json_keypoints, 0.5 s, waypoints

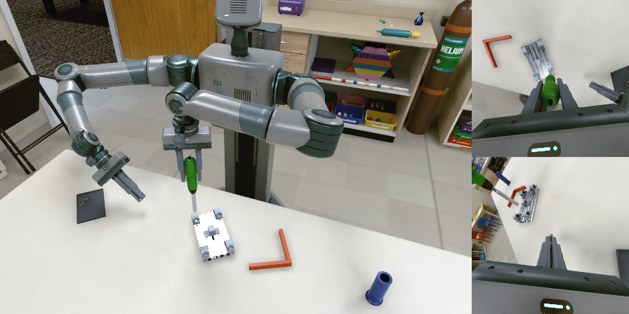R 497 -211 60, 7 75 -66, 49 -60 -63, 3. L 507 10 238, 0 0 -100, 43 -90 0, 36. Base. Camera 1135 379 889, -73 -27 -63, -35 94 1
{"right": {"points": [488.4, -301.2, 139.2, 491.8, -204.3, 67.6, 502.9, -218.0, 53.2]}, "left": {"points": [506.6, 10.4, 358.1, 518.7, -15.3, 238.2, 494.7, 35.4, 238.0]}, "base": [0.0, 0.0, 0.000]}

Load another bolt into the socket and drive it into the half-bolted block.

{"right": {"points": [480.6, -248.7, 106.5, 483.1, -136.0, 64.2, 500.8, -141.1, 56.6]}, "left": {"points": [506.2, 6.5, 362.1, 516.1, -15.4, 242.3, 496.3, 26.6, 242.0]}, "base": [-0.1, 0.2, 0.001]}
